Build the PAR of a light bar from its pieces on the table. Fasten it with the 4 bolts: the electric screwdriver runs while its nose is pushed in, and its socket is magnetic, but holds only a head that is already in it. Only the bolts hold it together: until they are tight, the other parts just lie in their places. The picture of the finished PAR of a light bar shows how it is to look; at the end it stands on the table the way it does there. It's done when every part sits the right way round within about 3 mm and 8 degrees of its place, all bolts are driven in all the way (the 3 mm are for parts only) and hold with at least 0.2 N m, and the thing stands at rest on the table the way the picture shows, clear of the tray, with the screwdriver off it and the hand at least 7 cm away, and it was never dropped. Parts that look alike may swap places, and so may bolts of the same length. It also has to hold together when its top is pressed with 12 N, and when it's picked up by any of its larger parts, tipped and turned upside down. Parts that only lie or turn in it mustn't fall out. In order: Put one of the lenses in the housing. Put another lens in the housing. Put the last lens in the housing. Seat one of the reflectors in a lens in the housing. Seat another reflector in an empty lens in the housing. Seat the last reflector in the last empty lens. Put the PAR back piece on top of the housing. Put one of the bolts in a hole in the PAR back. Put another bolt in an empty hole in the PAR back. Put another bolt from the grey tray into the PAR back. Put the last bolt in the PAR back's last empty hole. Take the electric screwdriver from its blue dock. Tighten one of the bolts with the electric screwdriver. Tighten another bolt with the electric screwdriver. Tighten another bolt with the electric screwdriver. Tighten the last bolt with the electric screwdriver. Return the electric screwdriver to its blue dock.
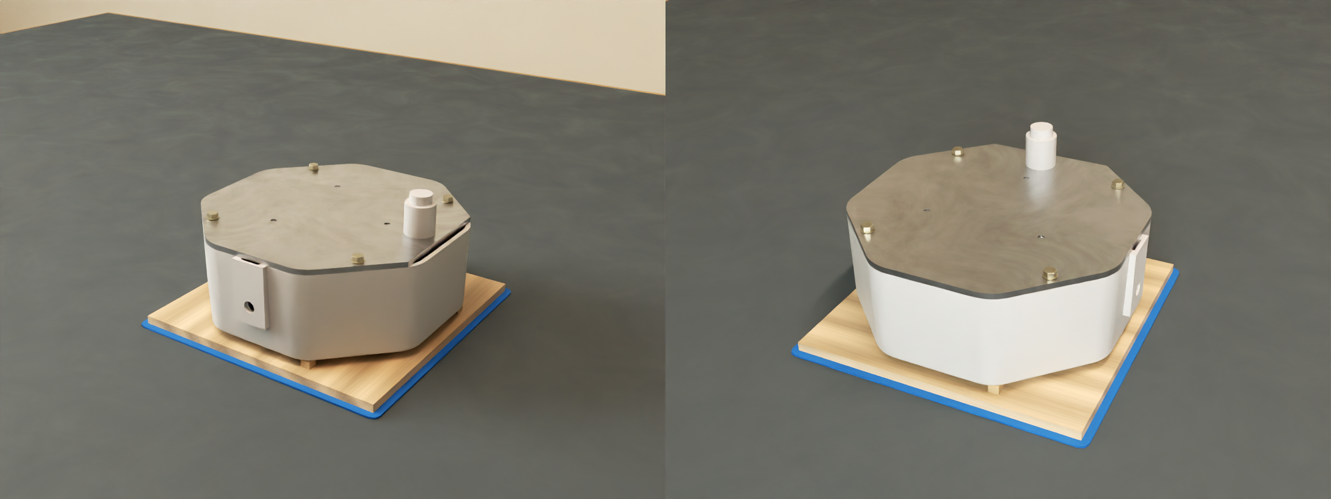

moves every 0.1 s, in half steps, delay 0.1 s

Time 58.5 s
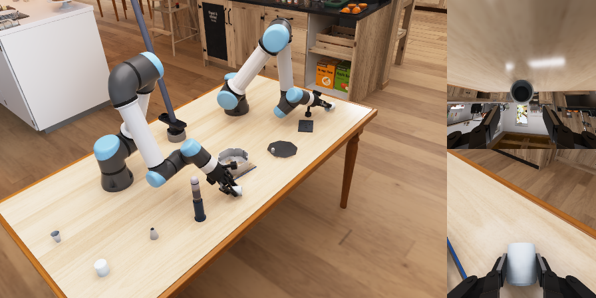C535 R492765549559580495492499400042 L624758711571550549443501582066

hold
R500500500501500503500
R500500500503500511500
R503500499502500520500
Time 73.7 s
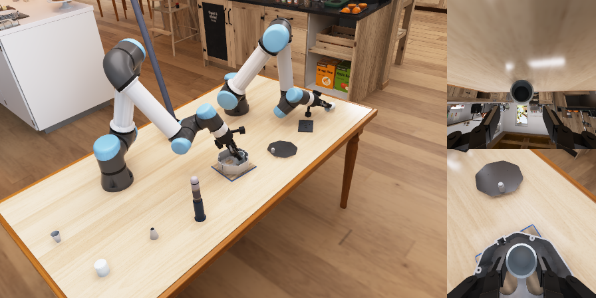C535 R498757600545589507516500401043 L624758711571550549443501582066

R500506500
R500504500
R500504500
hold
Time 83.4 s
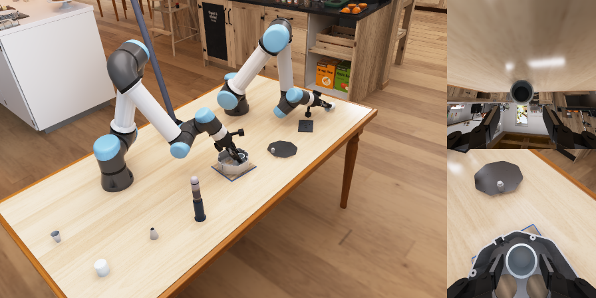C535 R498759600548587508516501401053 L624758711571550549443501582066

R500486500 L514524511500502500500
R497468501499500502500 L518530513
R480456497499500506500 L516528512
R456454492498498511500 L513522510501502498500
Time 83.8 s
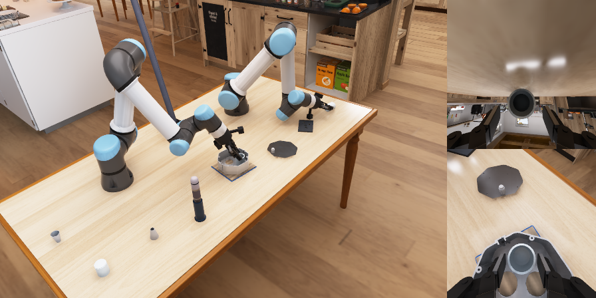C535 R496753600547588508516500401050 L628764714572550549443501582066

R430464481498498515500 L507512507
R413482470496498521504 L503504502500500500464
R407492460497498524500 L500500500
R408494451496498526505
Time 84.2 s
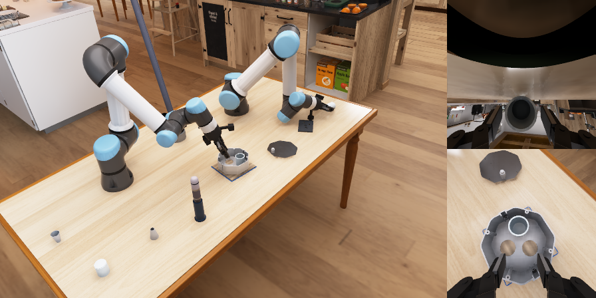C535 R478748593535594507517500402054 L629766715572549549444501583043

R411494443496498526500
R415496439496498526500
R419498437494498525500
R419498434494498525500
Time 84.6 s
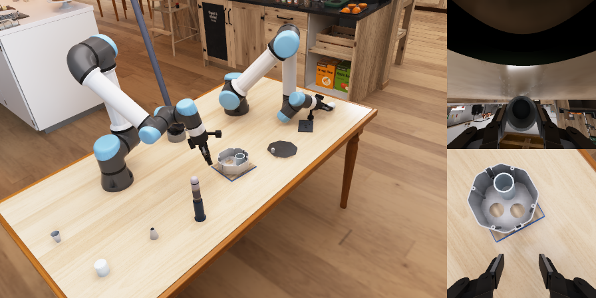C535 R460747580518598504519500402055 L629766715572550549444501583043

R419498429496498526500
R423498427493498526504
R424500425493498526500
R424500425493498526500
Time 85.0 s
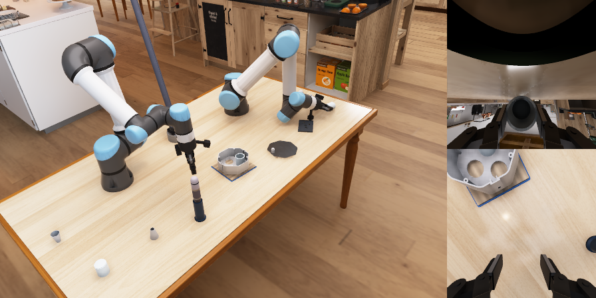C535 R442747565501600501520500402059 L629766715572550549444501583043

R427500425494498525500
R428500423494498525503
R429502421494498525500
R430502419493498526500
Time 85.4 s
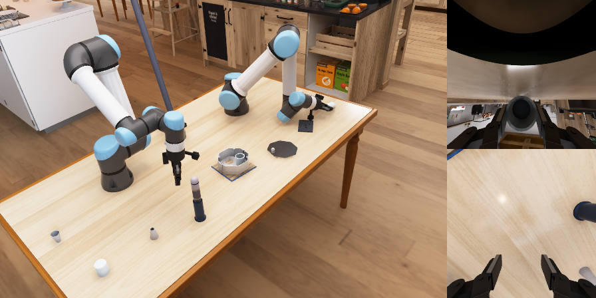C535 R427747548485599497522501402062 L629766715572550549444501583043

R431502421493498526500
R431502418493498526500
R432504416493498524500
R435504418493498524504
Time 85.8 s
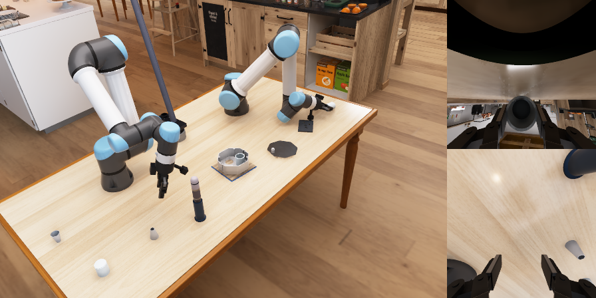C535 R412747530468595493523501403062 L629766715572550549444501583043

R436506416492498525500
R437506415492498525500
R439506411493498524500
R439506411493498524500
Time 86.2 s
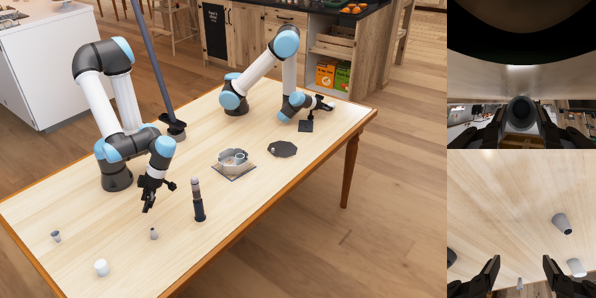C535 R400748514454588489524501403066 L629766715572550549444501583043

R444508412492496525500
R447510411492496525500
R448512409493498524500
R451514407493498524500
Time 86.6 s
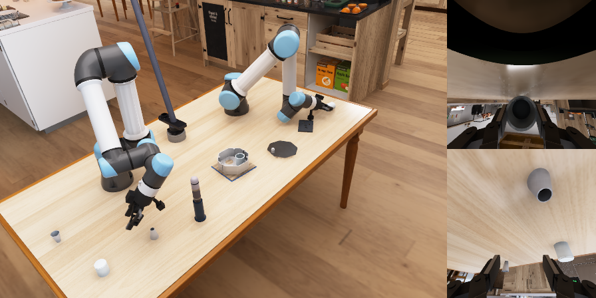C535 R386750492439577485525501403066 L629766715572550549444501583043

R457516406493496524500
R462518404493496524500
R473522406491496523500
R485526413491496523500
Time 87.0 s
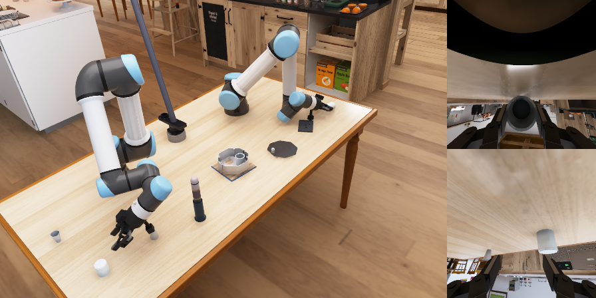C535 R379753474428567481526501404066 L629766715572550549444501583043

R493524430493498519500
R497518451495498511500
R500510474496498507500
L500500500
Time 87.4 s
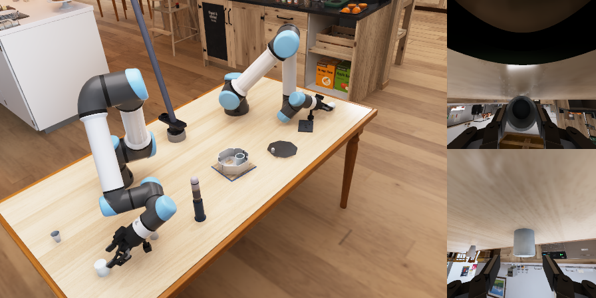C535 R377757461422558478527500404066 L629766715572550549444501583043

R501500498
hold
hold
hold
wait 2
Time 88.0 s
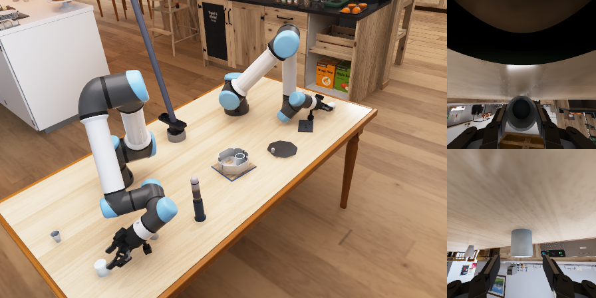C535 R378757460421557477528500404066 L629766715572550549444501583043

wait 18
L500494500
L498480499
L493462493498502503500
L476446481494508510500
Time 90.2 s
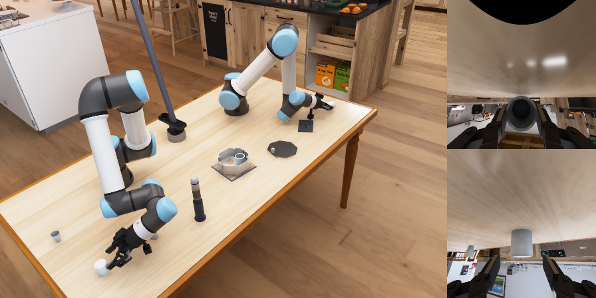C535 R378757460421557477528500404066 L628761714572550548444501583043

L459440468490512517500
L443444456487514520500
L434450448488516523500
L427458443487516525500
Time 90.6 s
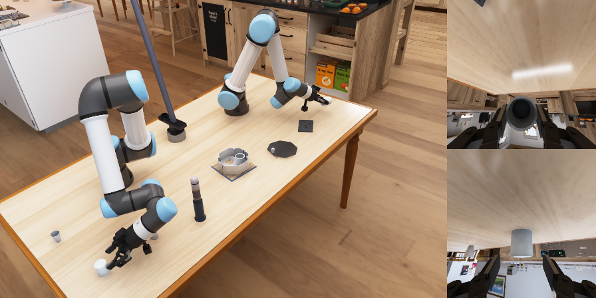C535 R378757460421557477528500404066 L617749705569563536453500588043

L422464440487514525500
L420472439489514526500
L421478438489516526500
L419478434489516526500
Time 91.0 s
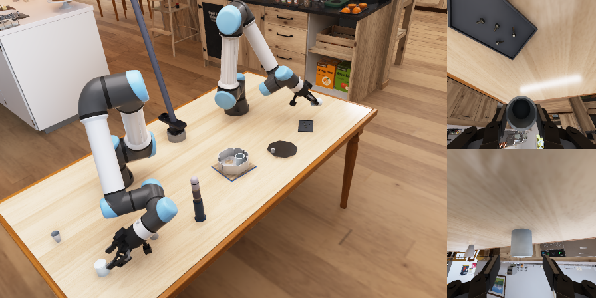C535 R378757460421557477528500404066 L599743691560577523464501593043

L420480435492516525500
L419480437492516525500
L418482438492516528500
L418484435492516528500
